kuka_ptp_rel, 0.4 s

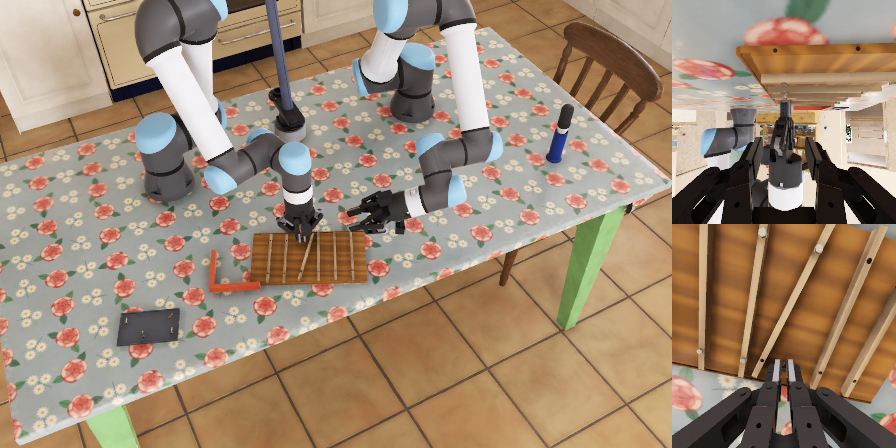R joints 18 13 126 139 90 -152, 452 -153 800, 1 0 -100, -17 -99 0, 6. L joints 10 32 105 104 26 54, 512 -17 853, -39 -84 -37, 90 -43 1, 48. Camera 1603 -565 2151, -62 28 -73, 42 91 -1

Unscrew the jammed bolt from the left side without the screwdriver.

R: PTP_REL {A1 0.02, A2 -0.11, A3 -0.06, A4 -0.19, A5 0.02, A6 0.27}
R: GRIP(5.5)
